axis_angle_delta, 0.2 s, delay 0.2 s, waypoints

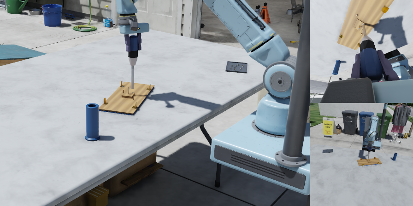R 639 55 199, -16 6 -99, -40 -92 1, 33. Base. Camera -467 1405 680, 55 -75 -37, -80 -60 4

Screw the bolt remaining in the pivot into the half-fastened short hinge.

position: -0.1 0.1 -1.2; rotation: -0.05 -0.67 0.74 0.5; gripper: 0.0
base: 0.0 -0.1 0.0
